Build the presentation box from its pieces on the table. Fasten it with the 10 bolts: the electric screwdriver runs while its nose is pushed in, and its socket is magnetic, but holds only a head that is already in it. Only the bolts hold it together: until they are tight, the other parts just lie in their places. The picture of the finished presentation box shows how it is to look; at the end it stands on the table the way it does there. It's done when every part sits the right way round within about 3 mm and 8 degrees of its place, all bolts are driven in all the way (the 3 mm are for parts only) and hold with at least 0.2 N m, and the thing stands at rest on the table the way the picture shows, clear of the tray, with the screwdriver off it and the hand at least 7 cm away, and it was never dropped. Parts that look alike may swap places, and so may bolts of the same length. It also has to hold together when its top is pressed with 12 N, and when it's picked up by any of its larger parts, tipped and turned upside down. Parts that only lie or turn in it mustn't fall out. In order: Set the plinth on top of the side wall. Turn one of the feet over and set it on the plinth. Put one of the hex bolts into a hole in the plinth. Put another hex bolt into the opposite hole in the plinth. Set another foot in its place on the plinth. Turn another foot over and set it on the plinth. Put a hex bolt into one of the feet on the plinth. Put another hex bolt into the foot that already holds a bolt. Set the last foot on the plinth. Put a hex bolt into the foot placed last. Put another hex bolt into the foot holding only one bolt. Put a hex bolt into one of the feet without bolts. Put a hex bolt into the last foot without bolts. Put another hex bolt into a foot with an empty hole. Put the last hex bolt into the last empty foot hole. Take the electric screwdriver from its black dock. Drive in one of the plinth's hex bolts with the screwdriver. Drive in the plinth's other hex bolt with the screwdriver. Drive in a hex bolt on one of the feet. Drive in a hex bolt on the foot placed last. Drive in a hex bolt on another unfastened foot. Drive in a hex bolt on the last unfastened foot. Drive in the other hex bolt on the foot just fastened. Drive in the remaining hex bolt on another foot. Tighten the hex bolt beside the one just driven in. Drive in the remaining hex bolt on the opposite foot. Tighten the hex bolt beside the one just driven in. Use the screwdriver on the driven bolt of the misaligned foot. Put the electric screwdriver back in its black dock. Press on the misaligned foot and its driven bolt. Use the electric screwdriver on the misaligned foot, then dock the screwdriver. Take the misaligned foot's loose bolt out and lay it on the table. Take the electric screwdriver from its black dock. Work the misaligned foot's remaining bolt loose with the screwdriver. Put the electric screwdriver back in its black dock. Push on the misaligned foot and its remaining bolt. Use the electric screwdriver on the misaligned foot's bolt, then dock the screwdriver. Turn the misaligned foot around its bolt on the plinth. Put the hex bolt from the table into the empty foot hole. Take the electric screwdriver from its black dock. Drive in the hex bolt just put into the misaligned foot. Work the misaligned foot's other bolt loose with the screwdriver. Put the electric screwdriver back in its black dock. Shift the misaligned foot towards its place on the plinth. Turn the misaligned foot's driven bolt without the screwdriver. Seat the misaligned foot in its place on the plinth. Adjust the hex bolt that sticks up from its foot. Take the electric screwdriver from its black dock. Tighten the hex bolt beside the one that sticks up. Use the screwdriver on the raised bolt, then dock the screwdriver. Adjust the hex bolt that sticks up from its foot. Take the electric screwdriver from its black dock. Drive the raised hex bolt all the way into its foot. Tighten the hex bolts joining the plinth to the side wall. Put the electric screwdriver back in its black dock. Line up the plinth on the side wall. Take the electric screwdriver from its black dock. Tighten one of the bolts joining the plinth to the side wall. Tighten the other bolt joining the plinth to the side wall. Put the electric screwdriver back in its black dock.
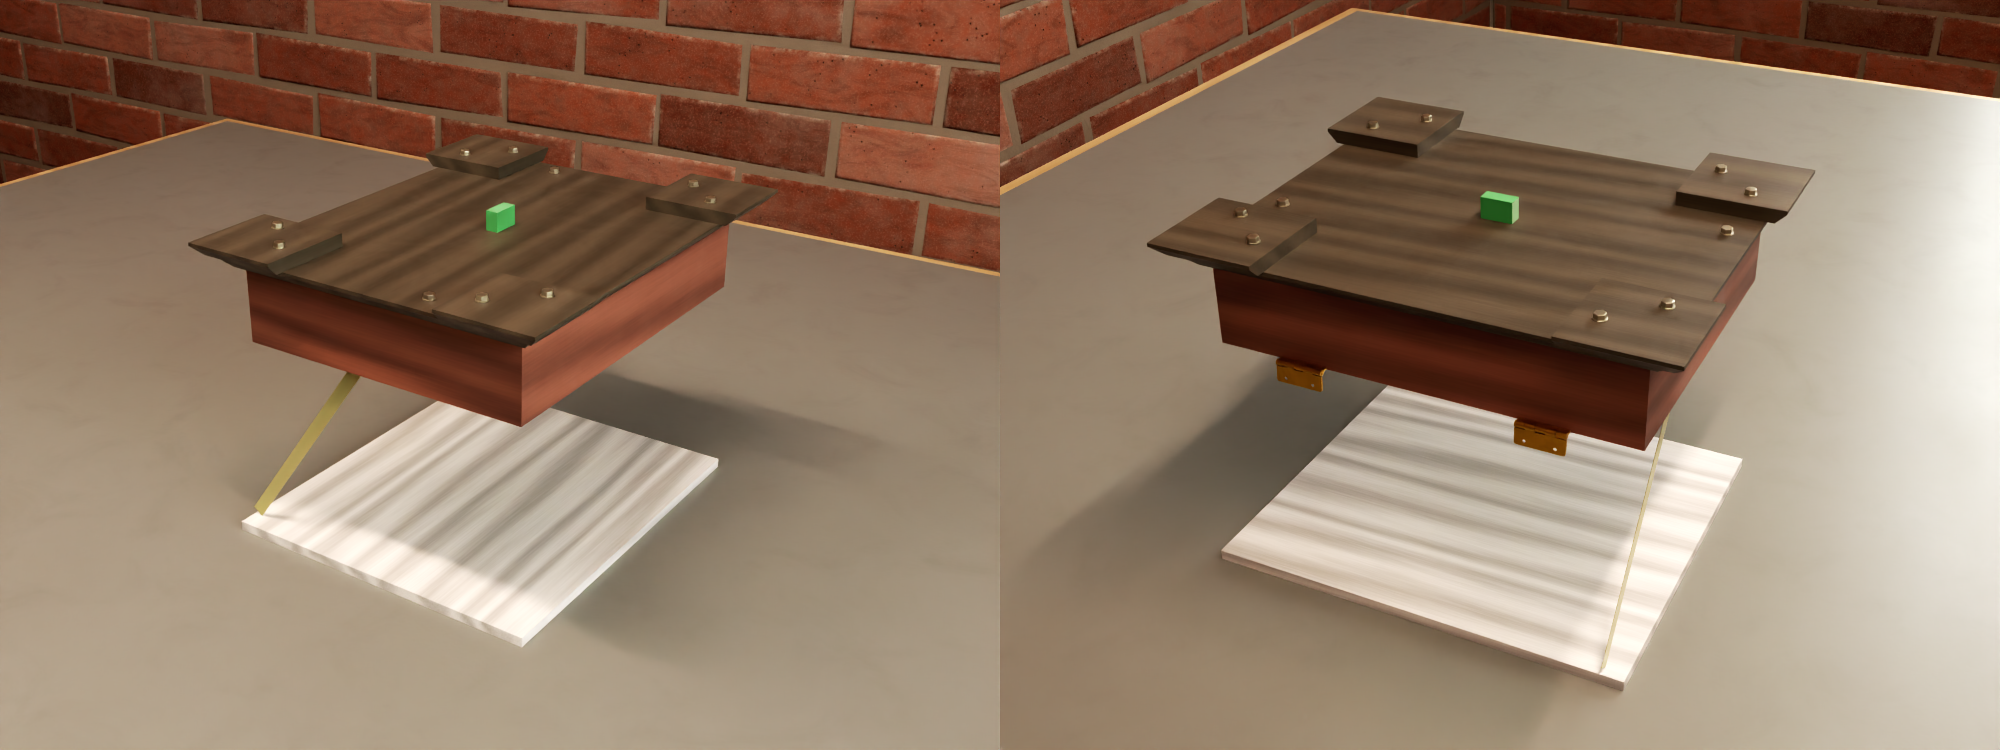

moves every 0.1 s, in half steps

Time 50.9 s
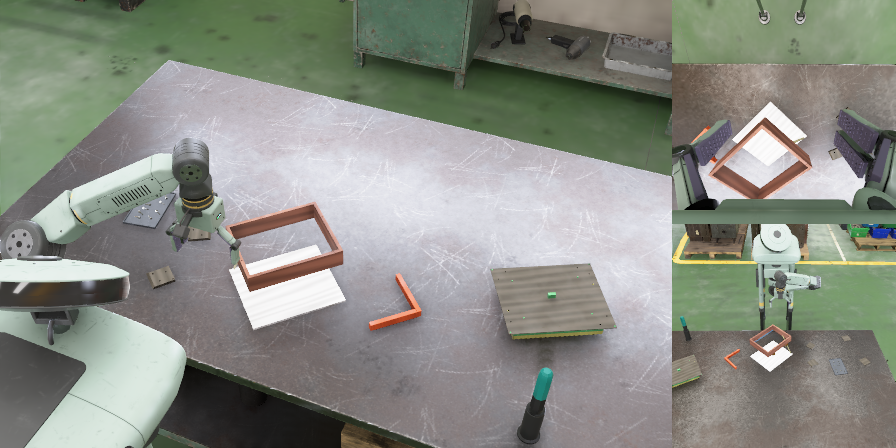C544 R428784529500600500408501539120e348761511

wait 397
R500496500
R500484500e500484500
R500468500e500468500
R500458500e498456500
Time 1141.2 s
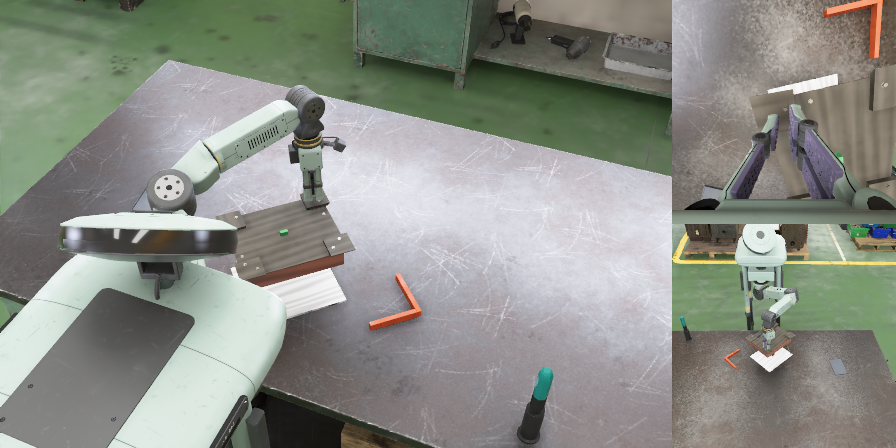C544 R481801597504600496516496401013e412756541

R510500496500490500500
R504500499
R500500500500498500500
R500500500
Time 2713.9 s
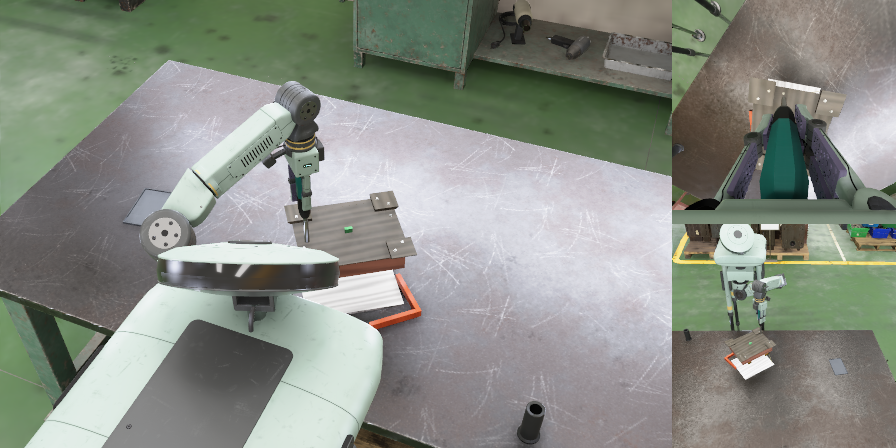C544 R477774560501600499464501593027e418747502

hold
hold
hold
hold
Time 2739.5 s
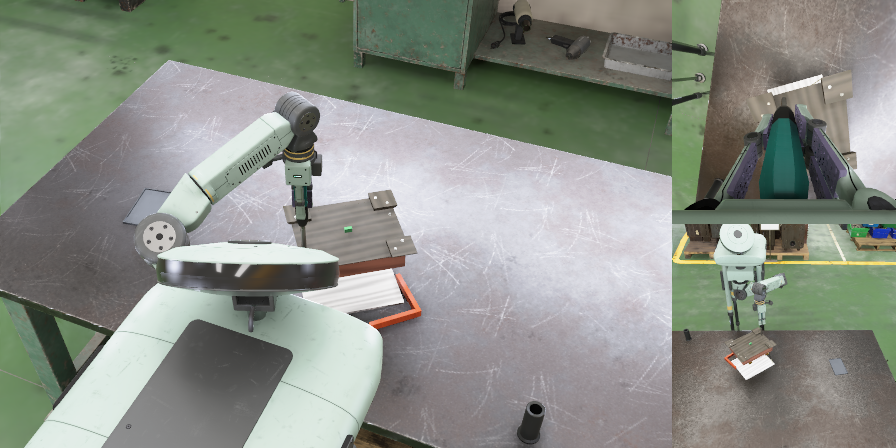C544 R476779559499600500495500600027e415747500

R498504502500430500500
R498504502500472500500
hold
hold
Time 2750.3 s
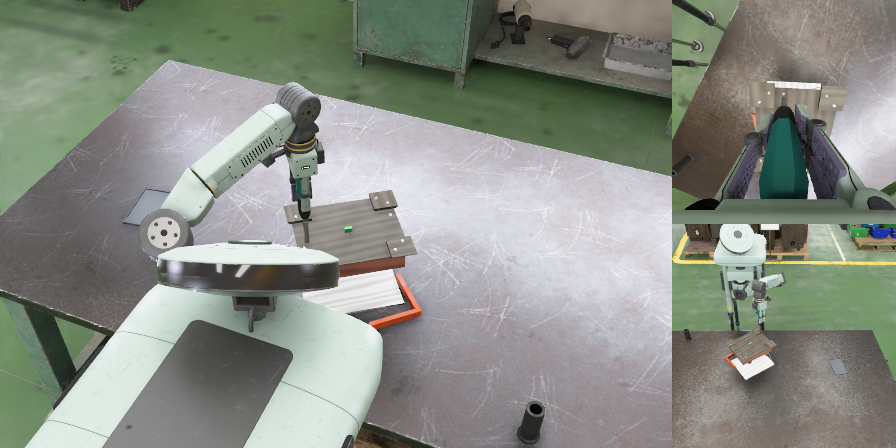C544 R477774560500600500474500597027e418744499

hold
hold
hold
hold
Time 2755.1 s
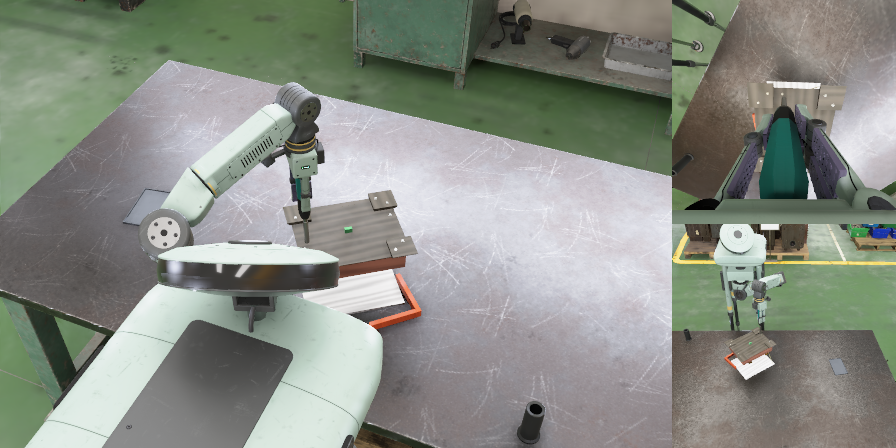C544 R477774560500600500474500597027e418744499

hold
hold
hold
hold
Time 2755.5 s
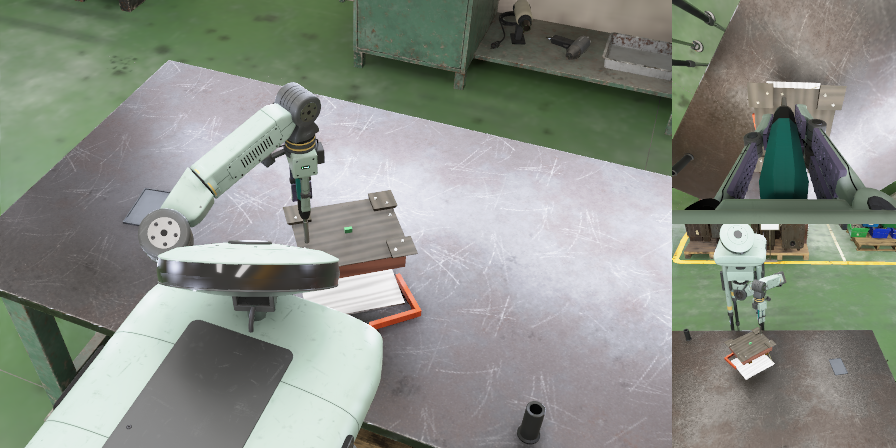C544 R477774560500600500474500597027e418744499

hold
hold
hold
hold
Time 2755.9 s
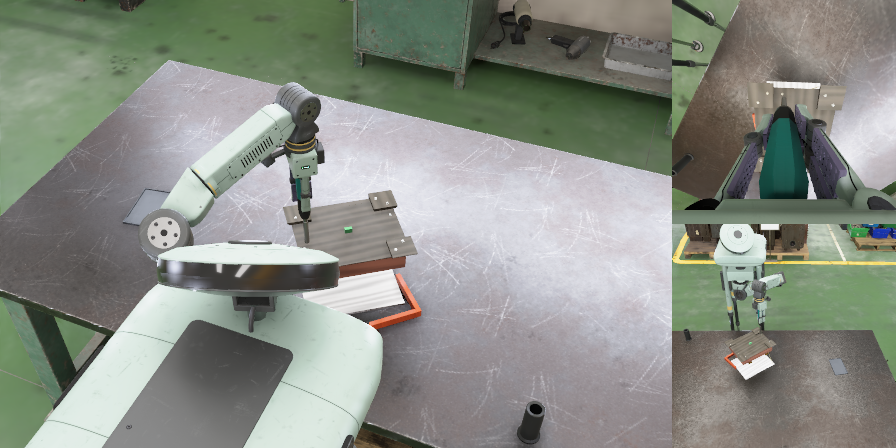C544 R477774560500600500474500597027e418744499

hold
hold
hold
hold
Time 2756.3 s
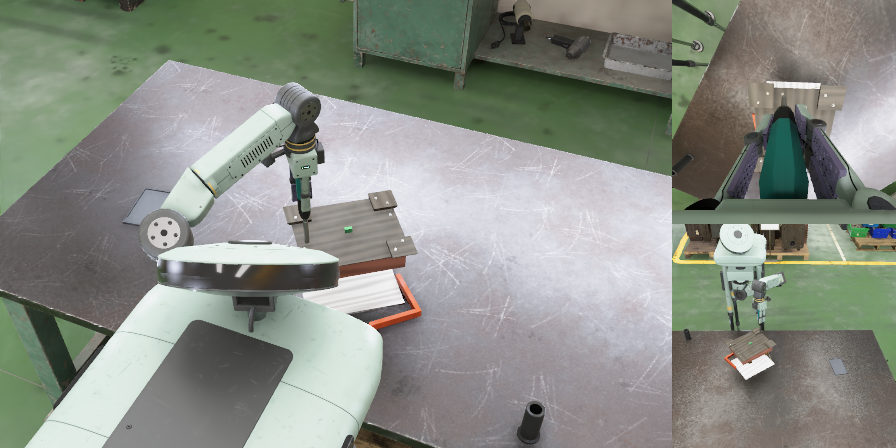C544 R477774560500600500474500597027e418744499

hold
hold
hold
hold
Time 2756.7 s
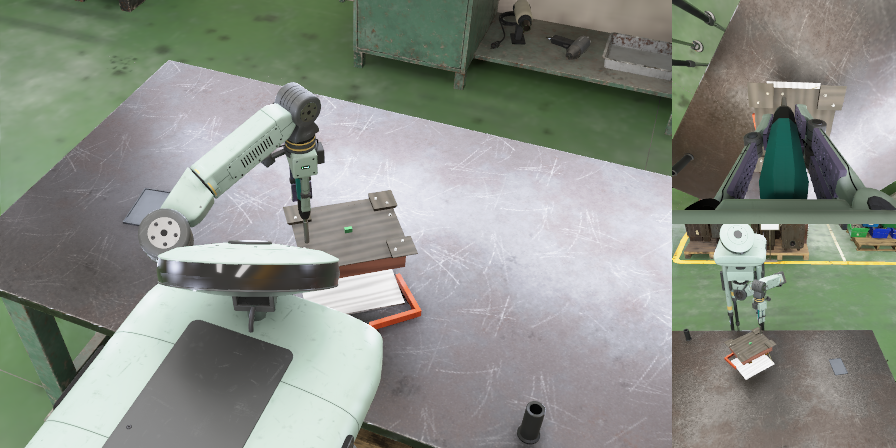C544 R477774560500600500474500597027e418744499

hold
hold
hold
hold
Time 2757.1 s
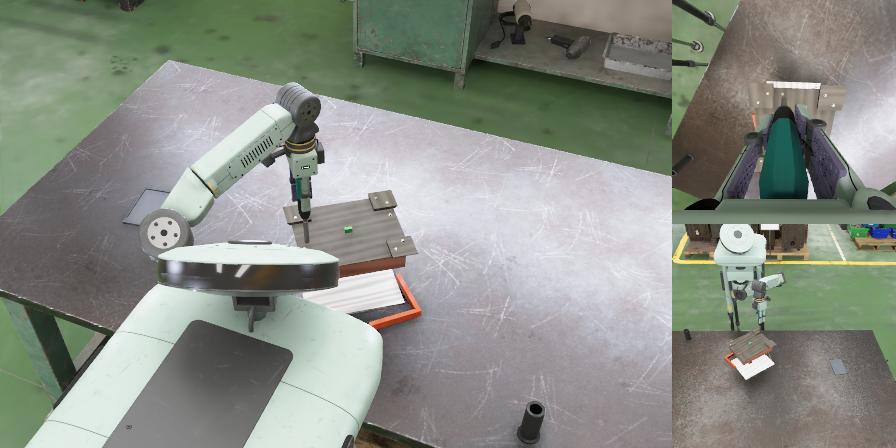C544 R477774560500600500474500597027e418744499

hold
hold
hold
hold
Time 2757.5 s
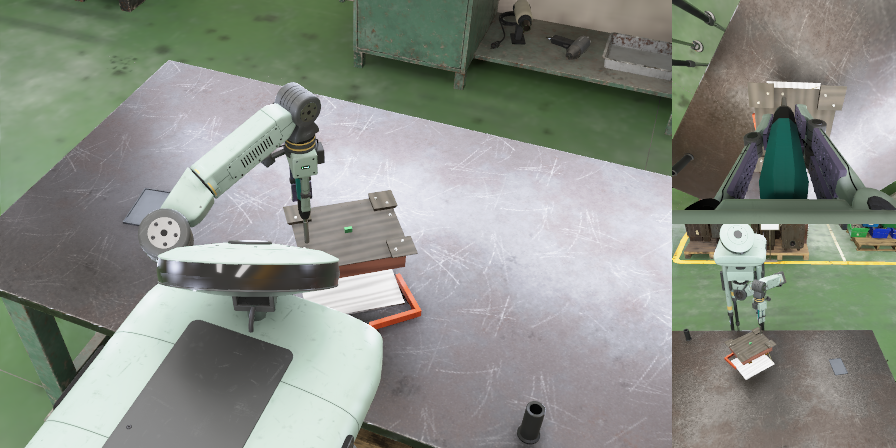C544 R477774560500600500474500597027e418744499

hold
hold
hold
hold
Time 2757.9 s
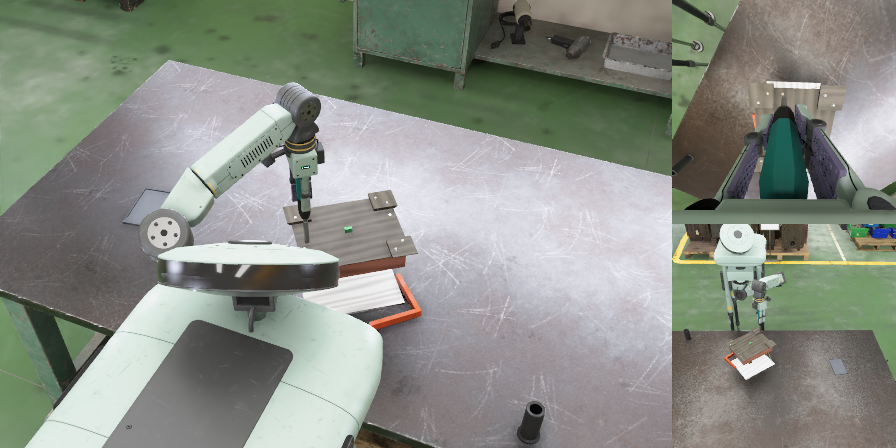C544 R477774560500600500474500597027e418744499

hold
hold
hold
hold
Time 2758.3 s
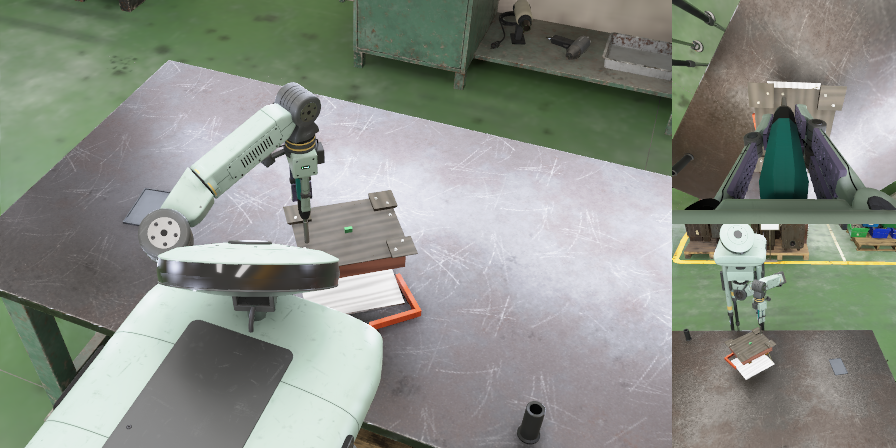C544 R477774560500600500474500597027e418744499

hold
hold
hold
hold
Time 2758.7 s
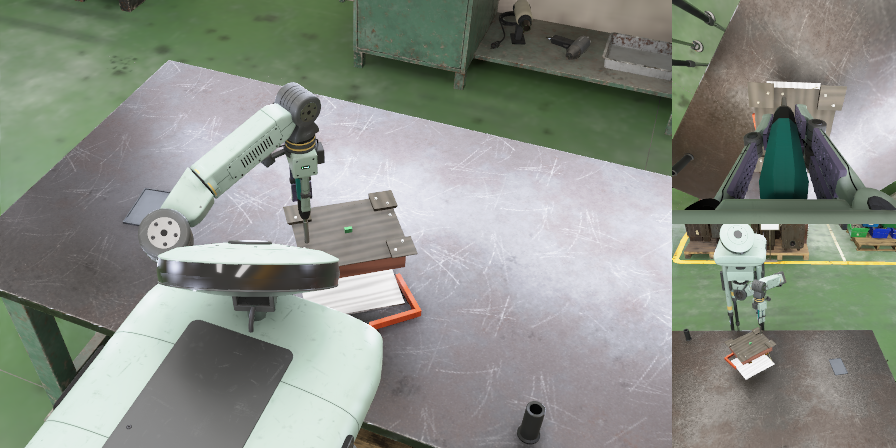C544 R477774560500600500474500597027e418744499

hold
hold
hold
hold
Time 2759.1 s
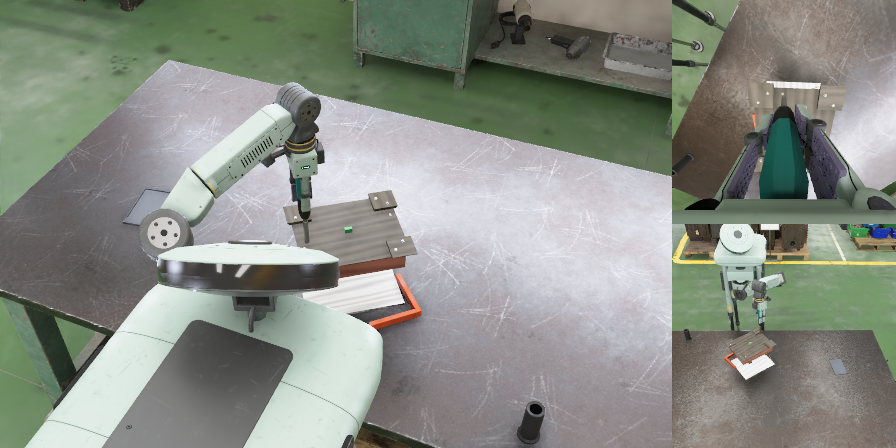C544 R477774560500600500474500597027e418744499

hold
hold
hold
hold
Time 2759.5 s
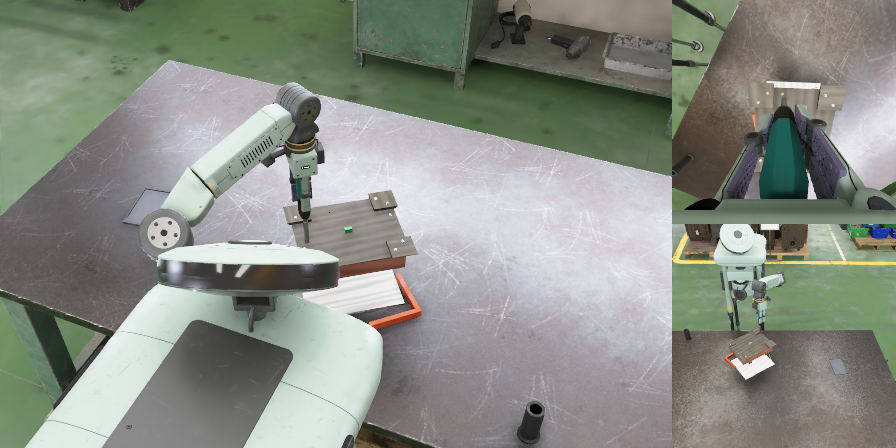C544 R477774560500600500474500597027e418744499

R502496500500504500500
R502492500500512500500
R500490500500534500500
R498492500500560500500e499524518
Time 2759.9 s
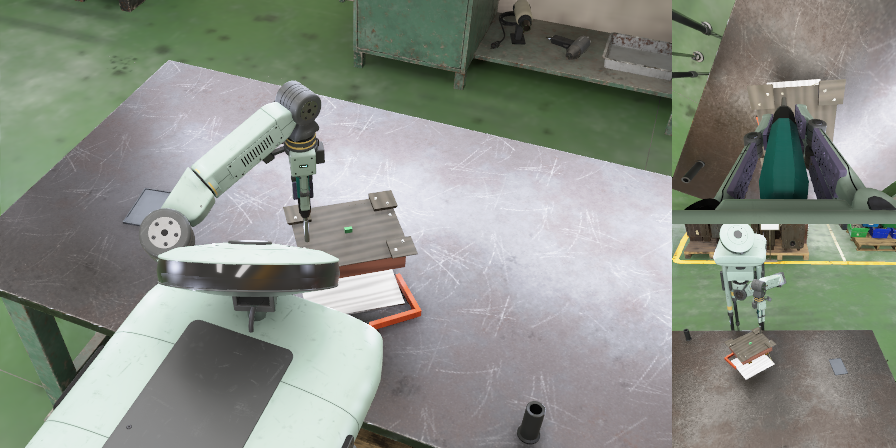C544 R477772560500600500491500600027e418745500

R500494500500584500500
R500498500500598500500
R500498500500608500500e502514510
R500498500500612500500e500500502
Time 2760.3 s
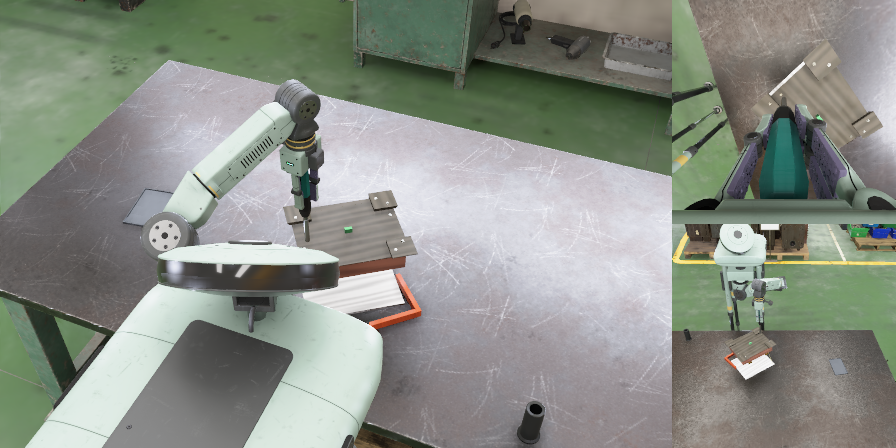C544 R478772560501600500558500581027e418750504

R498498500500612500500e500494498
R500498500500610500500e500498500
R498500500500612500500e500502500
R500498500500612500500e500502502
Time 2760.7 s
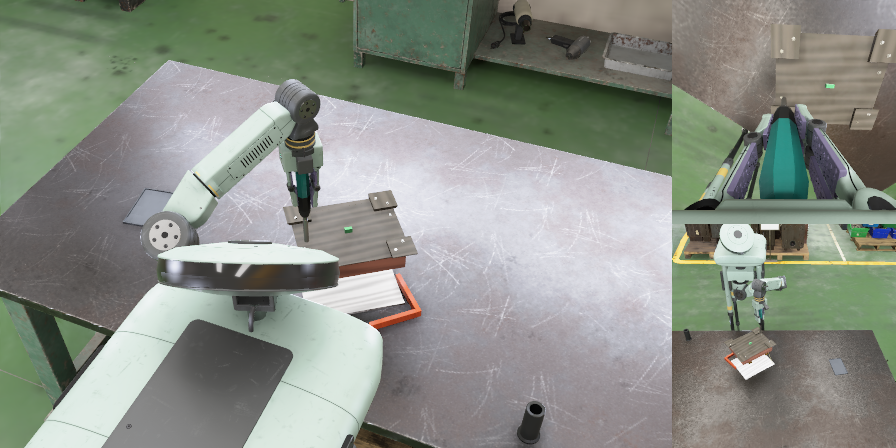C544 R478772560501600500597500526027e418750504

R498498500500610500500e500500500
R498498500500612500500e500500500
R498498500500610500500e500500500
R500498500500612500500e501494496
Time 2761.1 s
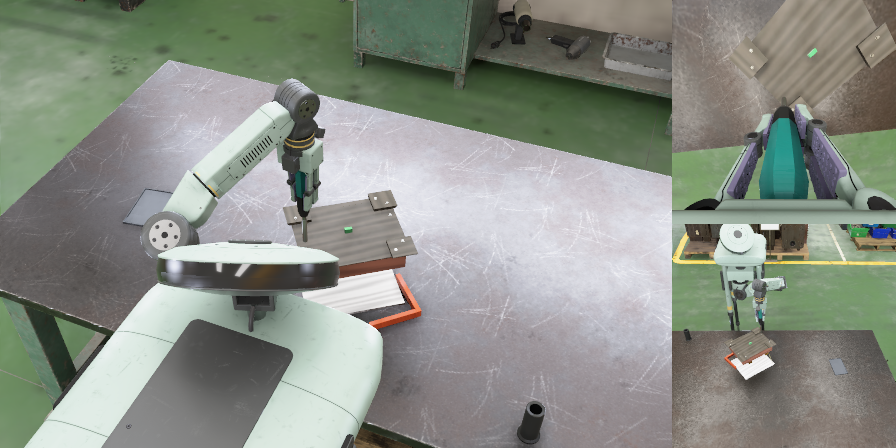C544 R477772560500600499581499442027e418750504

R500498500500612500500e502500500
R498498500500612500500e500498498
R498498502500612500500e498504502
R498498500500612500500e500496498
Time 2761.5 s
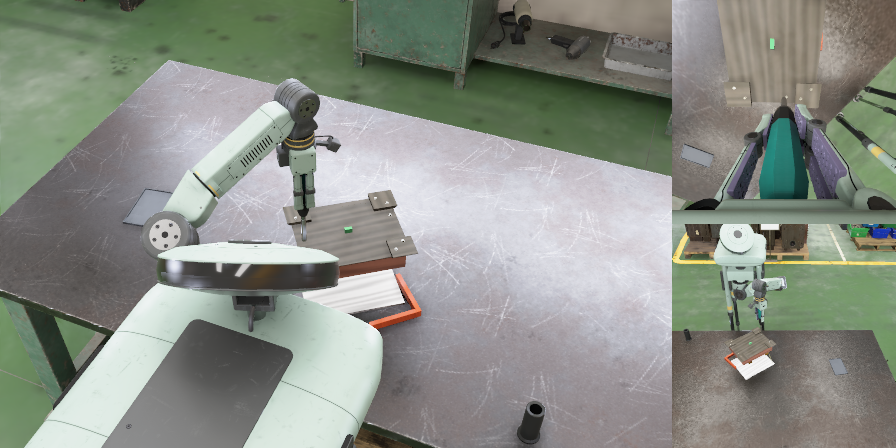C544 R477772560500600499525499403027e418750504

R500498500500610500500e500504502
R500496500500612500500e502498498
R500498500500614500500e500500500
R500498500500610500500e499492496
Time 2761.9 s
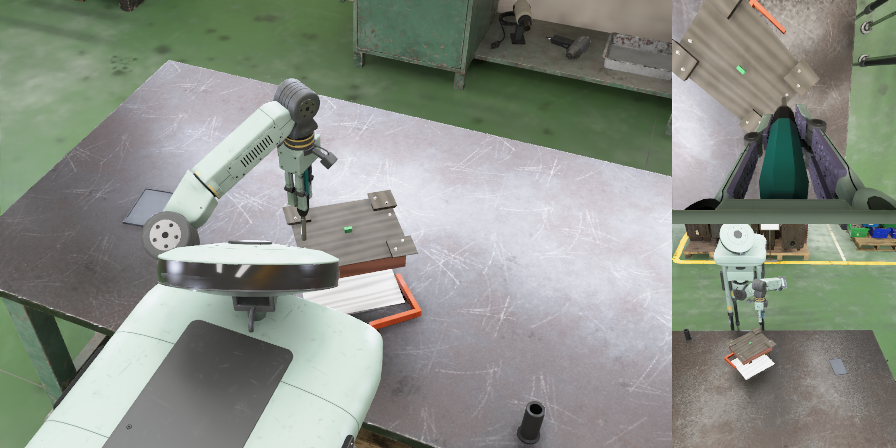C544 R477772560500600500440500420027e418750504

R500500500500610500500e500502502
R500500500500610500500e500498498
R500502500500610500500e498506502
R500502500500604500500e497496496
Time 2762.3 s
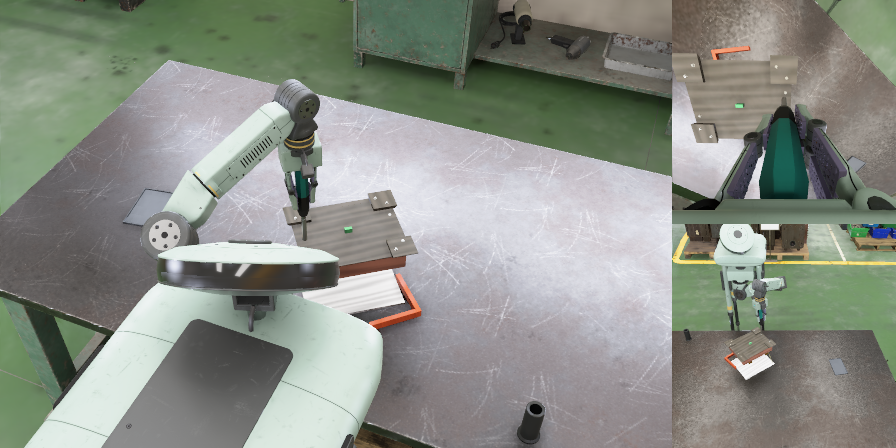C544 R477773560500600500401500485027e418750504

R500506500500590500500
R498504500500564500500e498508502
R500502500500538500500
R500498500500516500500
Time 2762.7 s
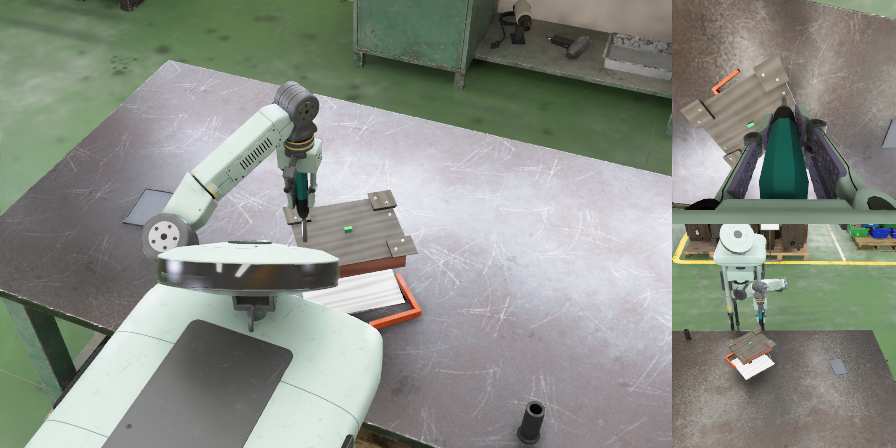C544 R477774560500600500403500525027e417752505

hold
hold
hold
hold
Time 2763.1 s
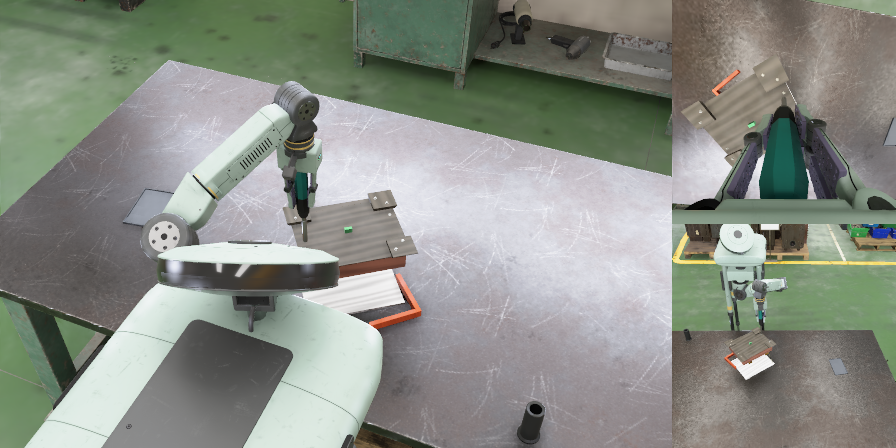C544 R477773560501600500403501525027e417752505

hold
hold
hold
hold
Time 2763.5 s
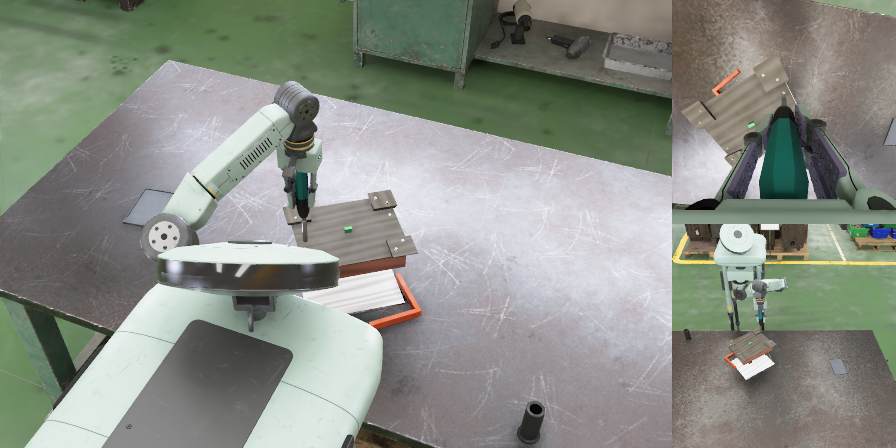C544 R477773560501600500403501525027e417752505

hold
hold
hold
hold
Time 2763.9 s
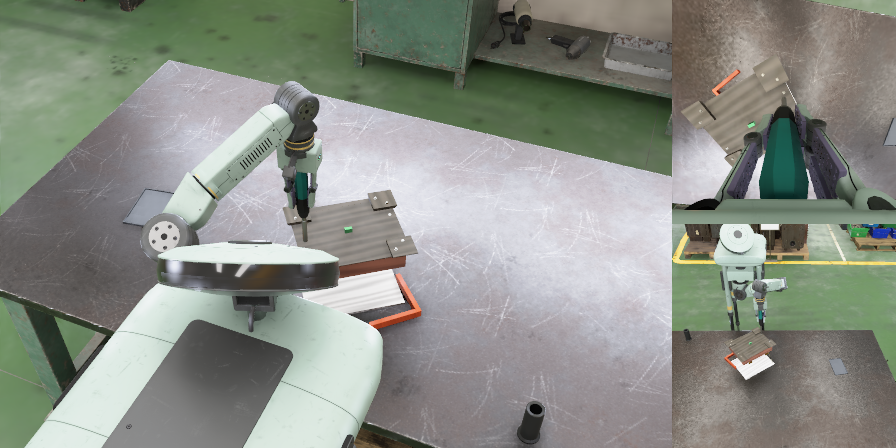C544 R477773560501600500403501525027e417752505

hold
hold
hold
hold
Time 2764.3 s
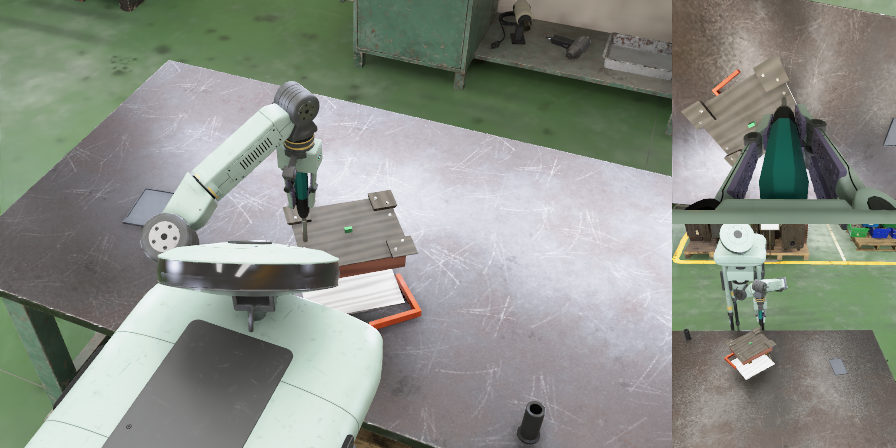C544 R477773560501600500403501525027e417752505

hold
hold
hold
hold
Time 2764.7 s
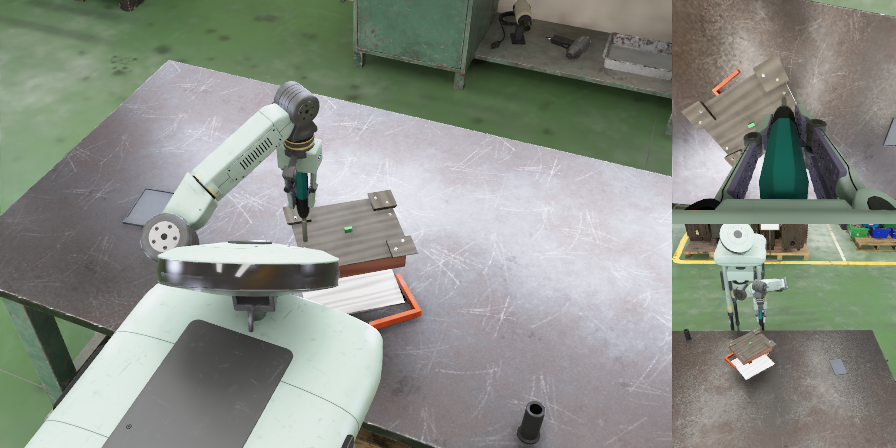C544 R477773560501600500403501525027e417752505

hold
hold
hold
hold
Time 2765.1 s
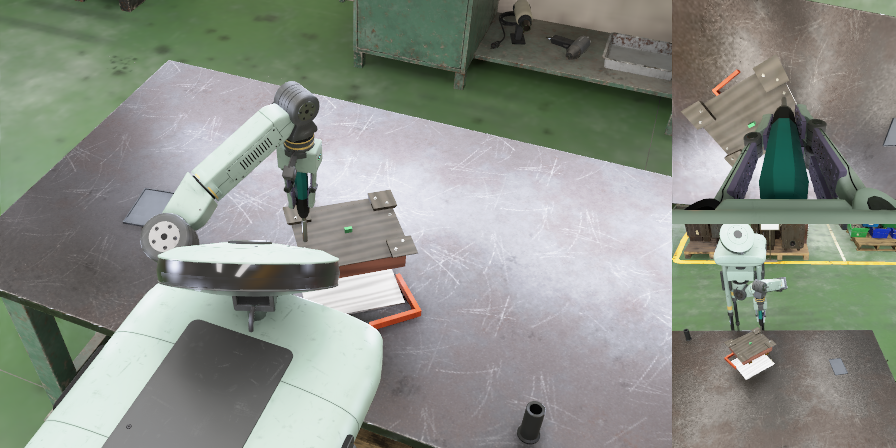C544 R477773560501600500403501525027e417752505

hold
hold
hold
hold
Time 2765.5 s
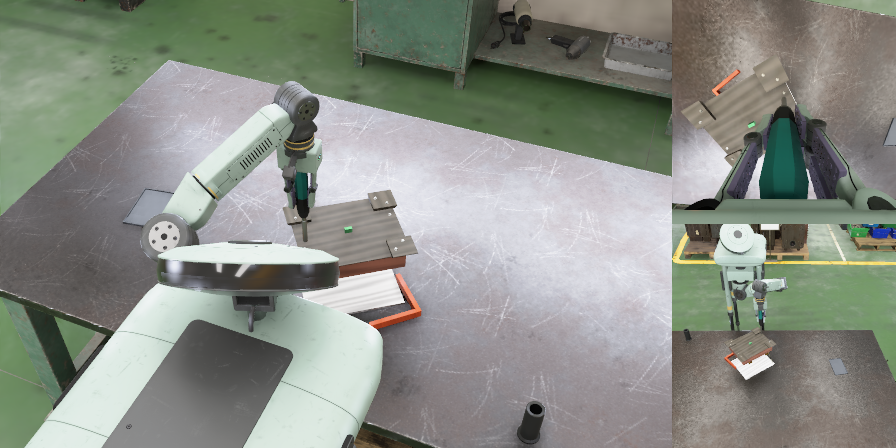C544 R477773560501600500403501525027e417752505

hold
hold
hold
hold
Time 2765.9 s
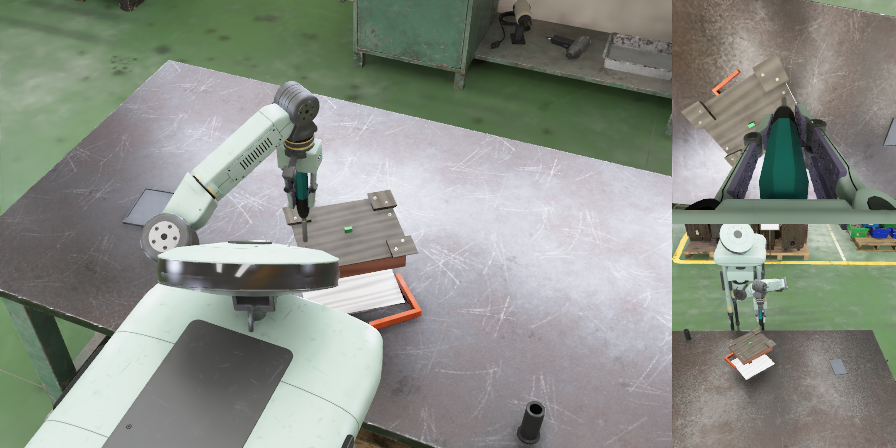C544 R477773560501600500403501525027e417752505

hold
hold
hold
hold
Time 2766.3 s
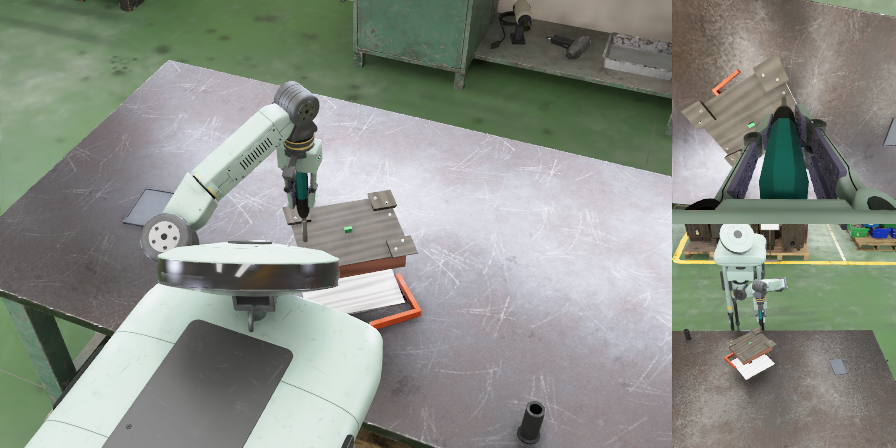C544 R477773560501600500403501525027e417752505

hold
hold
hold
hold
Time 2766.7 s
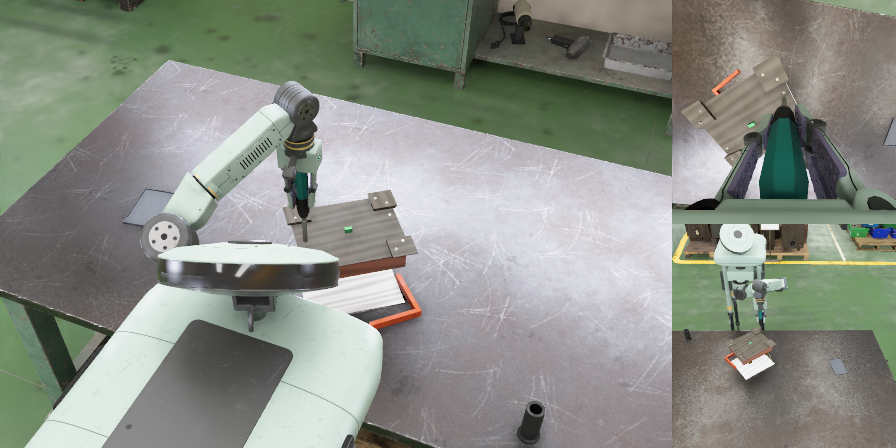C544 R477773560501600500403501525027e417752505

hold
hold
hold
R500498498
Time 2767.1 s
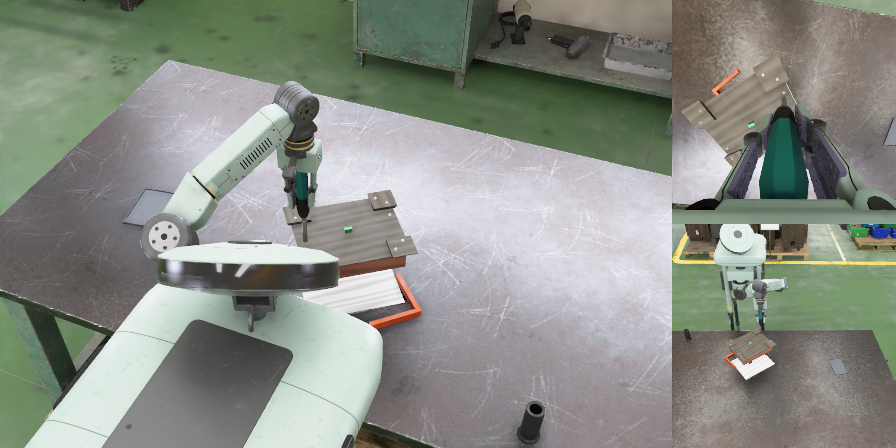C544 R477773560501600500403501525027e417752505

R499502496500496500500
R499504494498490500500
R499508492498484500500
R498510490498484500500
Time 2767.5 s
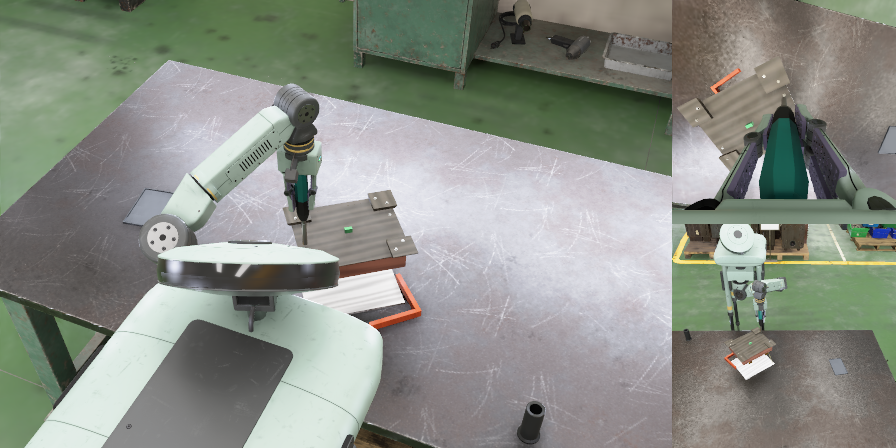C544 R477775559500600499402501519027e417752504

R499510492498488500500
R499506496
R500506500
R500504500
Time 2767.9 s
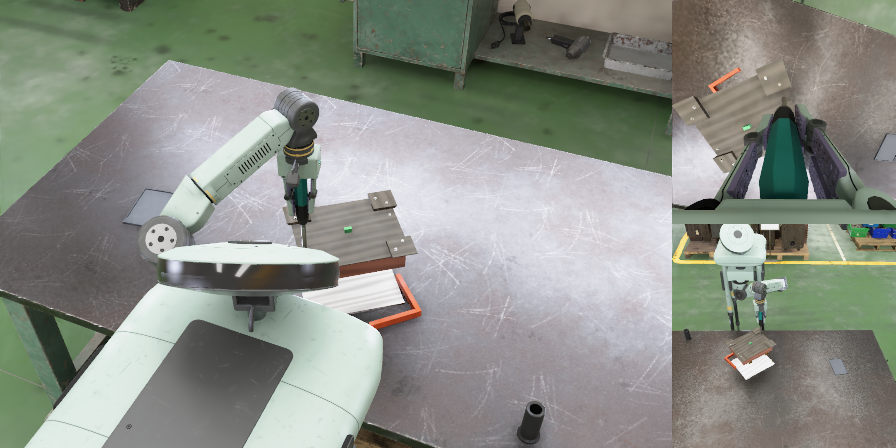C544 R476777558500600498401501514027e416752504

R500504500
hold
R500502500
hold
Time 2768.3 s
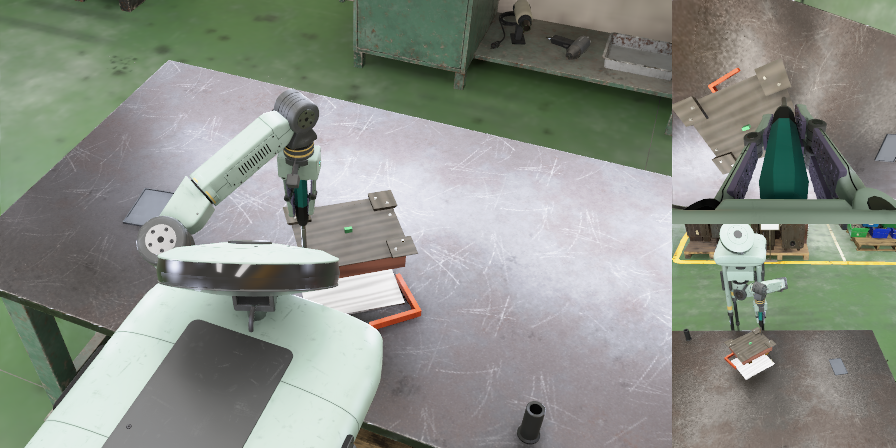C544 R476778558500600498401501514027e416753504

hold
R500498500
hold
hold
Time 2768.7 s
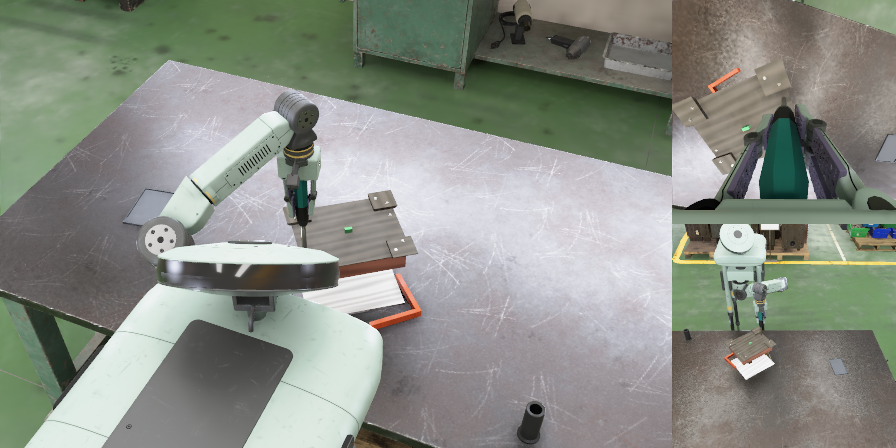C544 R476778558500600498401501514027e415753504

hold
hold
R500498500502498500500
R500500500502496500500
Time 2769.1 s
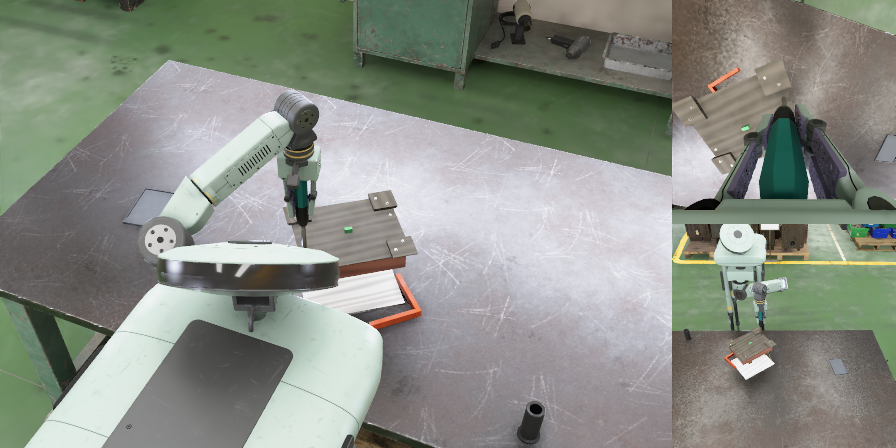C544 R476778558500600498401500513027e415753504

R500500500502492500500
R500500500500490500500
R500500500500490500500
R500500500500490500500
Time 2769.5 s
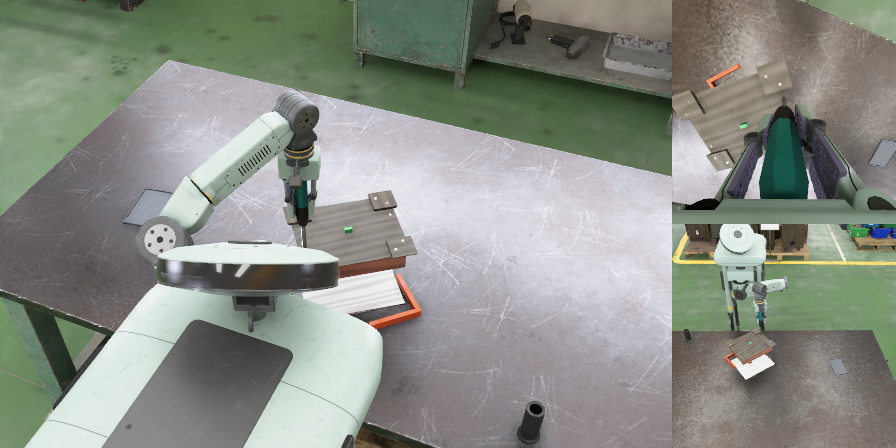C544 R476778558500600499400500507027e415752503

R500500500500490500500
R500500500500488500500
R500500500500488500500
R500500500500490500500
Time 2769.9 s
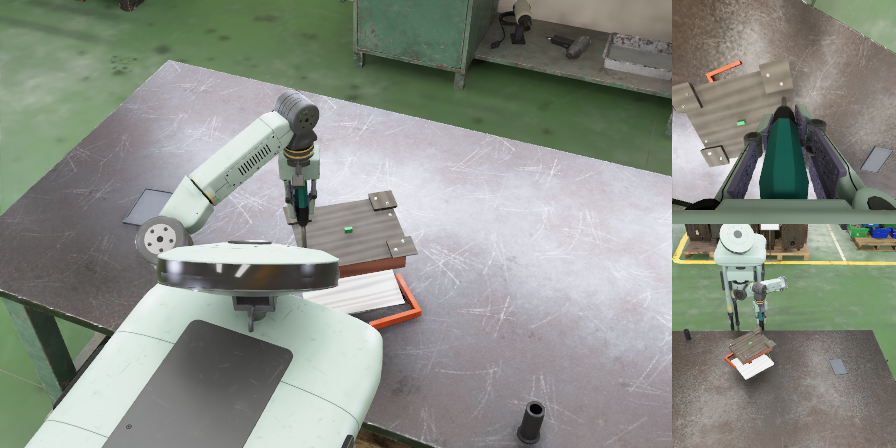C544 R476778558500600498400500499027e415752503

R500500500500490500500
R500500500500490500500
R500500500500490500500
R500500500500490500500
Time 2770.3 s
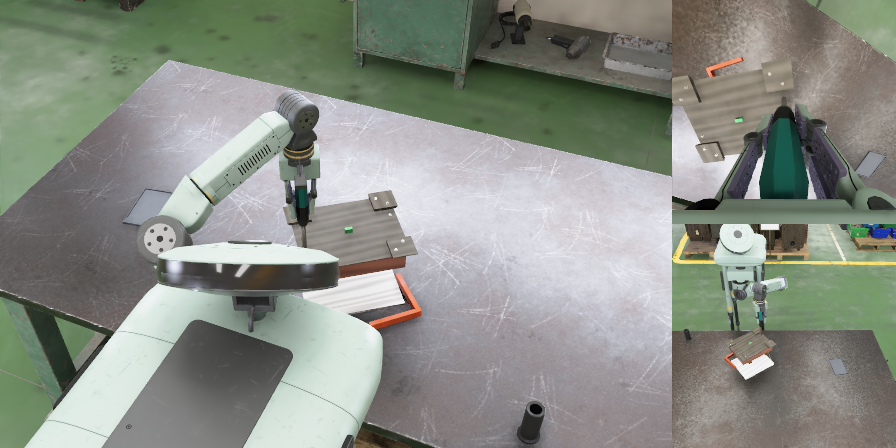C544 R476778558500600498400500493027e415751502

R500500500500490500500
R500500500500490500500
R500500500500490500500
R500500500500490500500
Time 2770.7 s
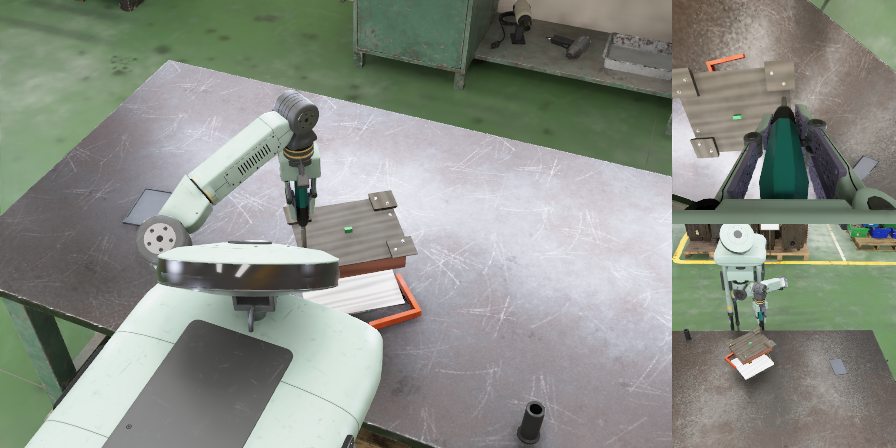C544 R476778558501600498401500484027e415750502

R500500500500488500500
R500500500500490500500
R500500500500490500500
R500500500500490500500
